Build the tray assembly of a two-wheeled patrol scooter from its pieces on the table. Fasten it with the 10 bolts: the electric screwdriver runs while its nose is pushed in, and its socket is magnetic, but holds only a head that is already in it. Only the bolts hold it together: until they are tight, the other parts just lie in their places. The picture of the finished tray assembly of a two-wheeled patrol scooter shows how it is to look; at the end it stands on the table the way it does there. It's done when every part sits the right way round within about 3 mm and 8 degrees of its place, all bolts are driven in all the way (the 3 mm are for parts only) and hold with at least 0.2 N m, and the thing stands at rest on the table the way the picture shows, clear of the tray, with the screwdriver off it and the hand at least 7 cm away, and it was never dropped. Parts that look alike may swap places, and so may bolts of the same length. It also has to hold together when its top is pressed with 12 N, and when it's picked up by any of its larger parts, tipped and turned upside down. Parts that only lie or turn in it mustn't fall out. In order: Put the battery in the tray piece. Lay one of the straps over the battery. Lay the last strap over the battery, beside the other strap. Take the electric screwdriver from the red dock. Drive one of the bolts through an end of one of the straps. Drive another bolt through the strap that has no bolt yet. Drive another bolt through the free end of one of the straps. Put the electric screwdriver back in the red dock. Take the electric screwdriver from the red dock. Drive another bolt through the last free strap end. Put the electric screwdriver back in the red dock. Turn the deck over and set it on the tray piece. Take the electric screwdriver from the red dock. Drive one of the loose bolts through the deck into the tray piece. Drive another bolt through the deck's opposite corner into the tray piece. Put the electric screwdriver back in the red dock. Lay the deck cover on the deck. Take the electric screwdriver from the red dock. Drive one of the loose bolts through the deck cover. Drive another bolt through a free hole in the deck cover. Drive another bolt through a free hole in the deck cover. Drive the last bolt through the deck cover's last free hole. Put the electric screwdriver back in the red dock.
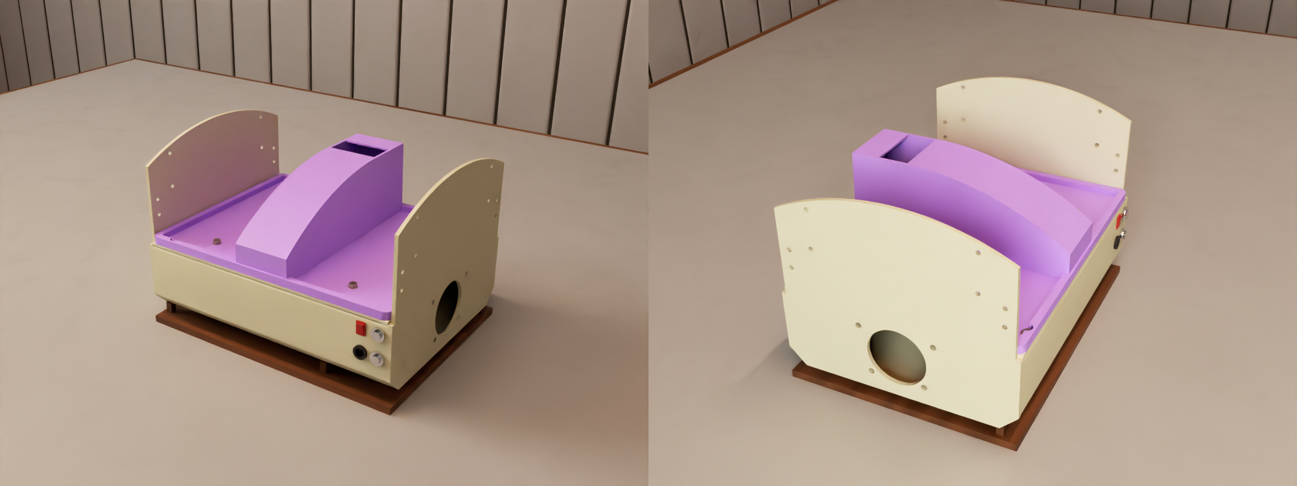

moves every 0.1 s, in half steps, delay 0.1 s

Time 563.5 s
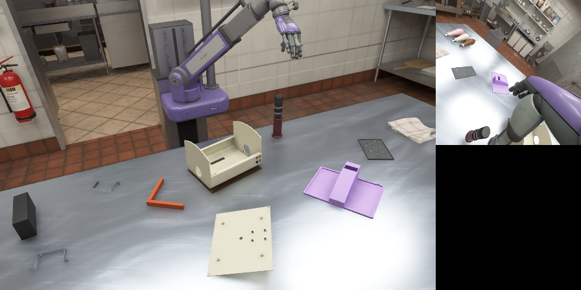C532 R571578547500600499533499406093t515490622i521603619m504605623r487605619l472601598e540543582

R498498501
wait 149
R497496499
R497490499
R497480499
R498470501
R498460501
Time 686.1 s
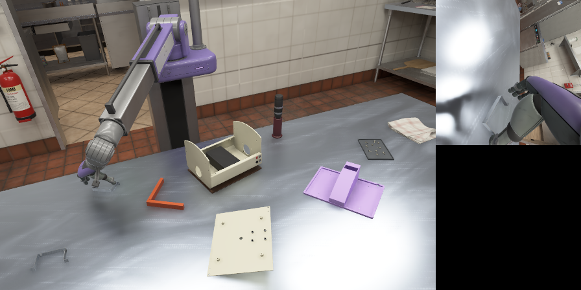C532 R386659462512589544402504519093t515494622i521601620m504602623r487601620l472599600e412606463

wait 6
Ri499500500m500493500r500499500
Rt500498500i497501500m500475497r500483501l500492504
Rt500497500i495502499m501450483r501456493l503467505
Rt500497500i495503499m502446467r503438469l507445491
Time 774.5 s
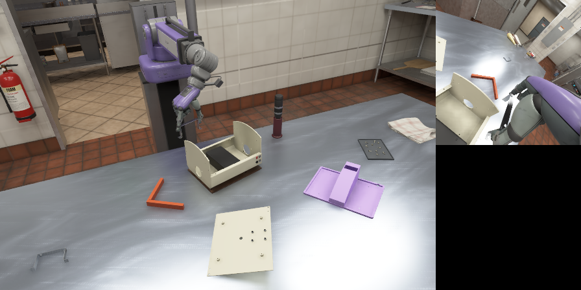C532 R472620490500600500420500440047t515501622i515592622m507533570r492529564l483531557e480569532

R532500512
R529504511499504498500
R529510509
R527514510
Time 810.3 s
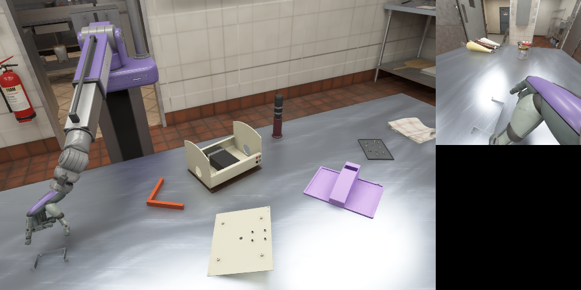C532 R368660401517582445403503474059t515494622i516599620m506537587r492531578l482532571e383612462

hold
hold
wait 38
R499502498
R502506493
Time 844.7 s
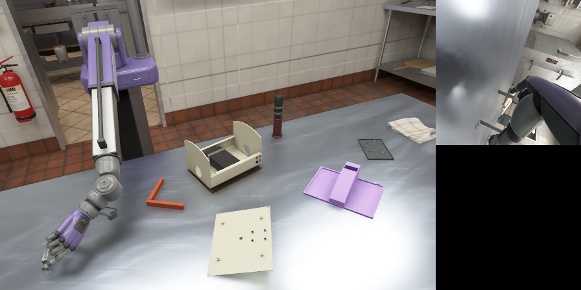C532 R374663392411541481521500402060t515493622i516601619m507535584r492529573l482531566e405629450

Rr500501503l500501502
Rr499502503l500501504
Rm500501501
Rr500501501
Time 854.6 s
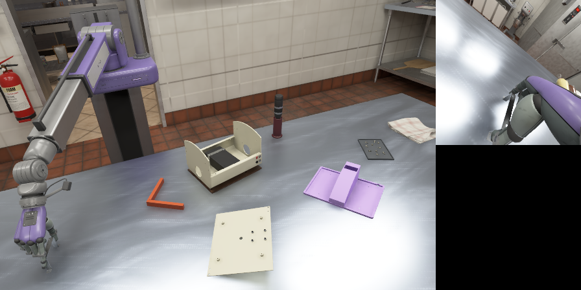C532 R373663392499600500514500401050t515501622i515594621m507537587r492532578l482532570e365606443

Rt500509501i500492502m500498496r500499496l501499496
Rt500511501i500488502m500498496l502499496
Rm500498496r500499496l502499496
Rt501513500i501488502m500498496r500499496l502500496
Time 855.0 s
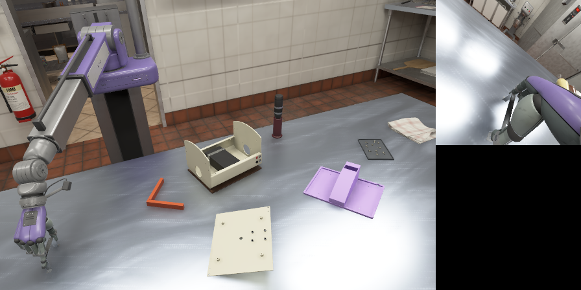C532 R373663392499600500514500401048t515501623i515593622m507534583r492531575l483531566e365606443

Rt501514500m500498496r500499496l501499496
Rm500499496r500499496l501499496
Rt500514500m500499496r500499496l500499496
Ri500490501m500499496r500499496
Rm500499496r500499496
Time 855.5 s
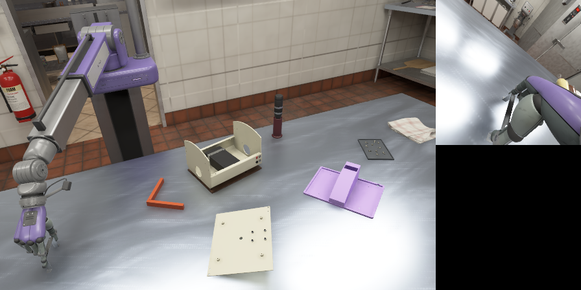C532 R373663392499600500514500401047t515501622i516592622m507532577r492529569l484530559e365606443

Rm500499496r500499496l500501499
Rm500500497r500500496l500501499
Rm500500497l500501499
Rr500500497
Rm500501498r500500497
Rm500501498l501500500
hold
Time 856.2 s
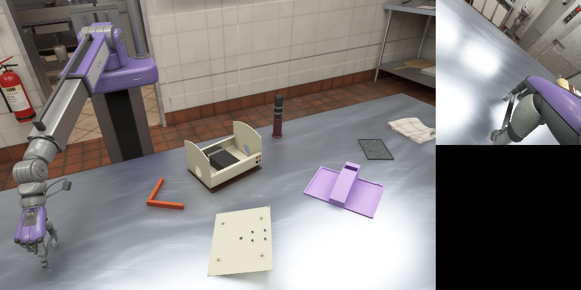C532 R373663392499600500514500401046t515501622i515592622m507533570r492528564l483531556e365606443

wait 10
R498496501
R498492501
R501486502t501514500
R501480502
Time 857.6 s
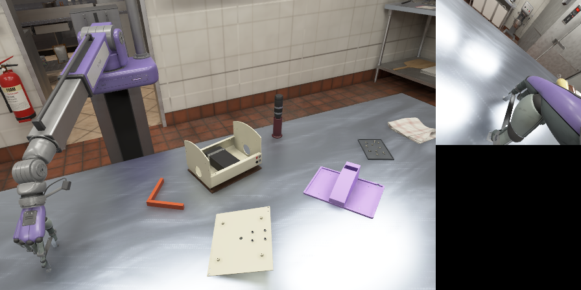C532 R372662392499600500514500401046t515501622i515592622m507533570r492528564l483531556e365605443

R503476503
R506476506500496500500
R512480511498494501500
R515482514498492501500
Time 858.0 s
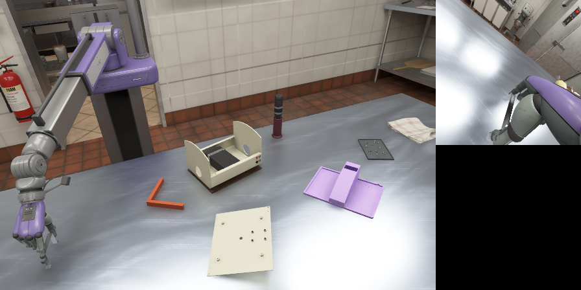C532 R374658393499600499516500401046t515501622i515592622m507533570r492528564l483531556e366602444

R520486514500492500500
R522488514500490500500
R527488518500488500500
R533484523499484498500
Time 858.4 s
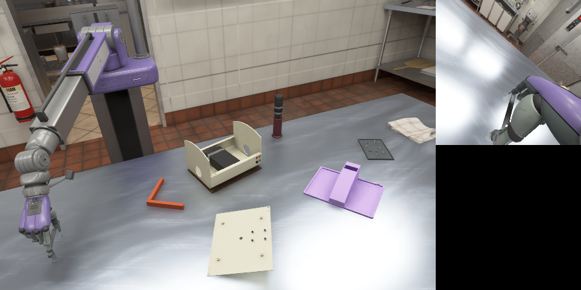C532 R378656396499600499522499402046t515501622i515592622m507533570r492528564l483531556e368600447

R547480533501480497500
R560474541502474499500
R574470551500468500500
R584466556500462500500
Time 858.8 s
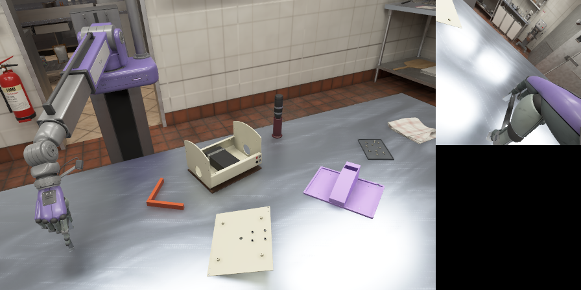C532 R390651403499600499539500408046t515501622i515592622m507533570r492528564l483531556e375596452

R588464561499460498500
R589464563501460497500
R589464563502460499500
R590464560502460499500
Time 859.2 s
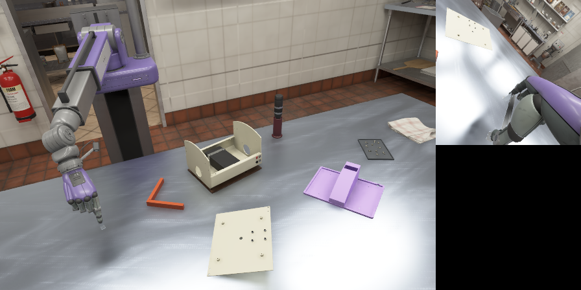C532 R408645415499600499562500422046t515501622i515592622m507533570r492528564l483531556e385590459

R590464558501460497500
R593464561501458497500
R593464561501458497500
R591464562502460499500
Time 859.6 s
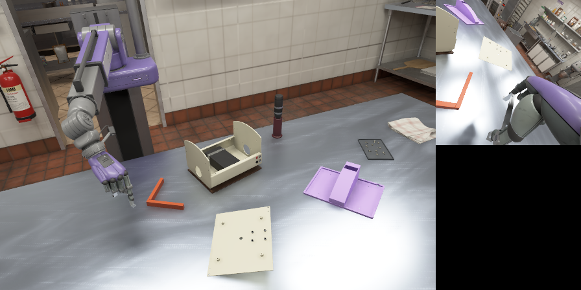C532 R426638427499600499582500442046t515501622i515592622m507533570r492528564l483531556e397584464

R588464561502460499500
R588464561500460500500
R590464560501458497500
R590464560501460497500
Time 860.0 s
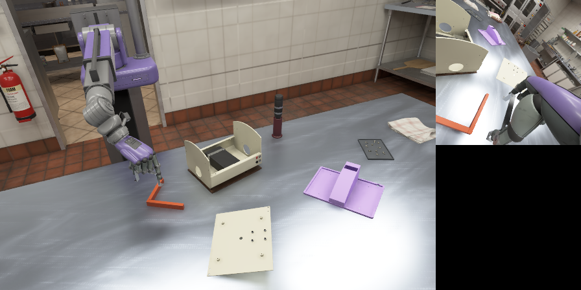C532 R445631439499600499594500467046t515501622i515592622m507533570r492528564l483531556e410578469

R590466560501460497500
R591466562502460499500
R590466560502460499500
R588468559502460499500
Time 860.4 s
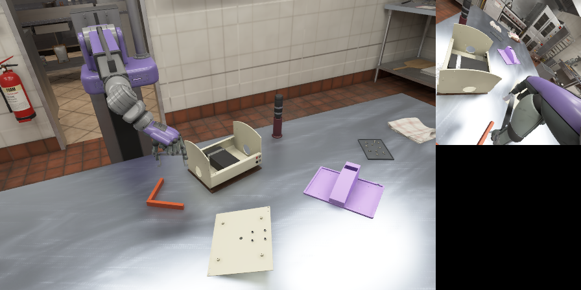C532 R463625451499600499600501494046t515501622i515592622m507533570r492528564l483531556e425573472

R583472556502462499500
R575478553501466497500
R563484544499472498500
R550490536500478500500
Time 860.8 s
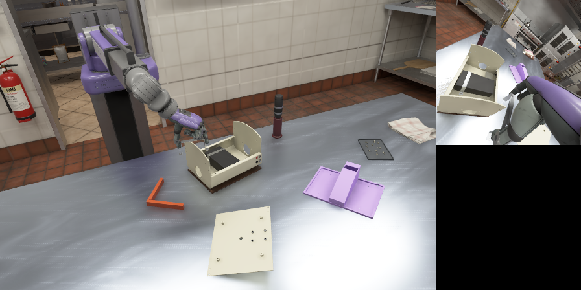C532 R479621461500600499598500518046t515501622i515592622m507533570r492528564l483531556e439569474

R539494527502482499500
R533494523502484499500
R530494521501486497500
R528494520499486498500
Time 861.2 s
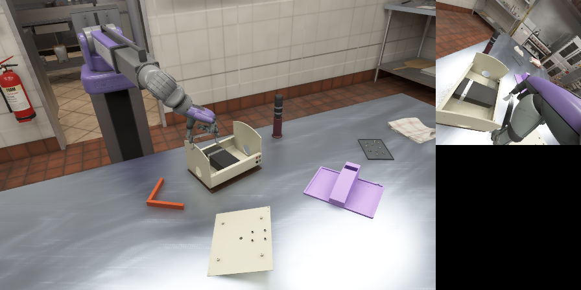C532 R486620466500600499596500529046t515501622i515592622m507533570r492528564l483531556e447569475

R526498521499488498500
R526500521500488500500
R524504519500488500500
R523510518499490498500
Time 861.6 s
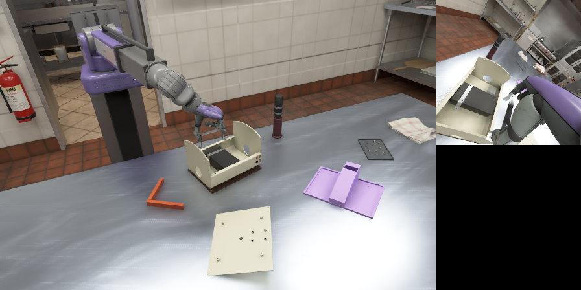C532 R491620469500600499593500537046t515501622i515592622m507533570r492528564l483531556e452569476

R520516516499492498500
R517522513500492500500
R515524512500490500500
R514526510500492500500
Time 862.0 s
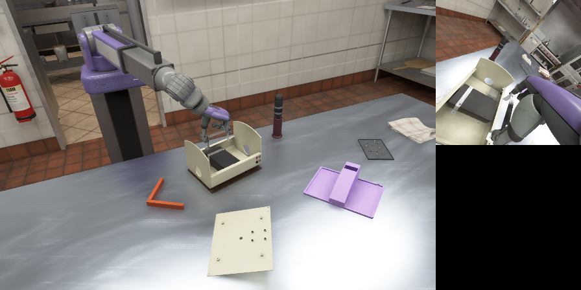C532 R496625472500600499590500543046t515501622i515592622m507533570r492528564l483531556e458573477

R515528512500492500500
R515530512502492499500
R515530512500492500500
R515532514500492500500
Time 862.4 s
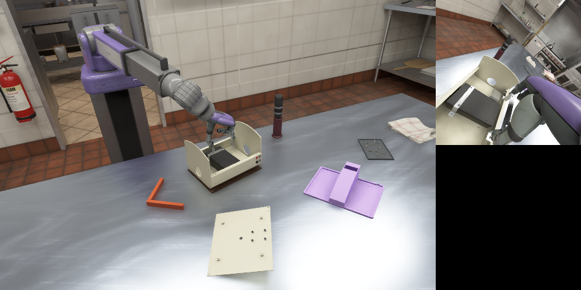C532 R500631474500600499588500548046t515501622i515592622m507533570r492528564l483531556e462578477

R518538515500492500500
R520542516500490500500
R518538515500492500500
R515530512500492500500
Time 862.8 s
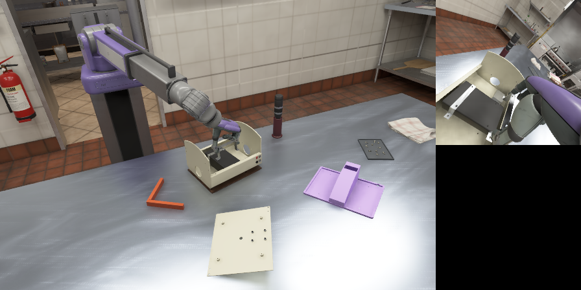C532 R504640477500600499584501554046t515501622i515592622m507533570r492528564l483531556e467586478

R509518508
hold
hold
hold
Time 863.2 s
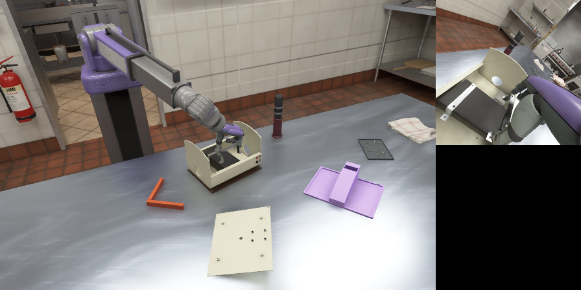C532 R505642478500600499583501555046t515501622i515592622m507533570r492528564l483531556e469588479

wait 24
Rt500514500
hold
hold
hold
hold
Rt501514500
hold
hold
hold
hold
hold
hold
hold
hold
hold
hold
Ri500491501
hold
hold
Rt501511500i500492501
Rt501508500i500495501
Rt501506500i500497501m500500502r499501500l500500502
Rm500500504r499501502l500500504
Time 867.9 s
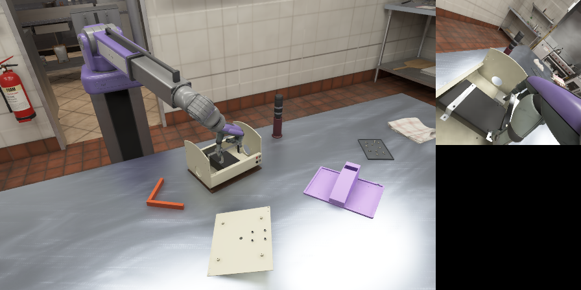C532 R505642478500600499583501555047t515502622i515594621m507533570r492528564l483531556e469588479

Rt500511500i500490502r499501501
Rt500513500i501488502m500500501r500501499l501500501
Rt500515500i501488502m500500498r500500497
Rl501500499
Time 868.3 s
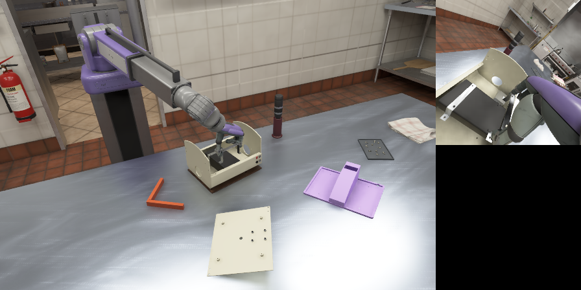C532 R505642478500600499583501555047t515501622i515593622m507533573r492529566l483531558e469588479

Rm500500498
hold
Ri500490501m500500499l501500500
Rr500500498
hold
Rt501515500
R497502503
R497508503499502498500
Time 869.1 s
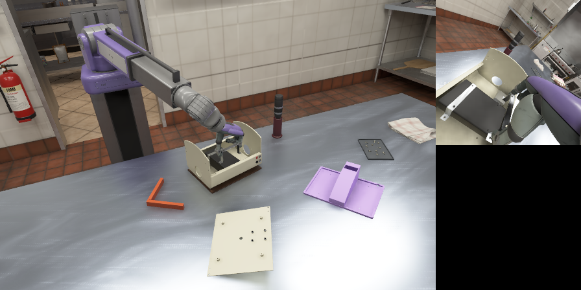C532 R505643478500600499583501555047t515501622i515592622m507533570r492529564l483531557e468588479

R497516503499504498500
R494522502497506499500
R494526502
R496528501
